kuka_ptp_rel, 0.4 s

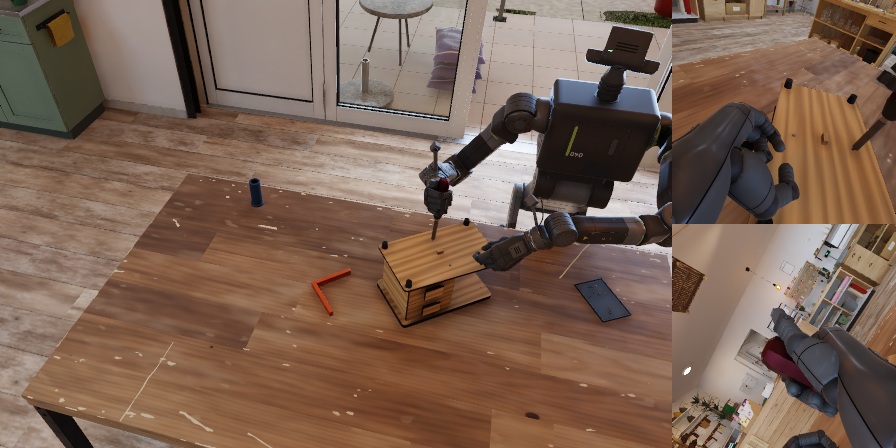R joints -8 28 34 124 93 -27 49, 431 -371 1115, 60 75 28, 76 -64 11, 0, tips 67 96 78, 21 34 82, 6 28 68, -11 27 64, -27 39 72. L joints 77 -3 -82 72 74 -36 59, 462 -284 969, -36 -65 -67, -87 49 0, 6, tips 17 -32 106, 18 -62 108, 6 -44 74, -10 -41 65, -21 -39 59. Torso joints 283. Base. Camera 1573 -375 2065, -70 -20 -69, -27 96 -1

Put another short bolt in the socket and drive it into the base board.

R: PTP_REL {A1 0.38, A2 0.15, A3 -0.10, A4 -0.44, A5 0.15, A6 -0.11, A7 -0.17}
L: PTP_REL {A1 0.00, A2 -0.03, A3 0.00, A4 -0.05, A5 0.02, A6 0.00, A7 -0.03}
L: GRIP(5.3)
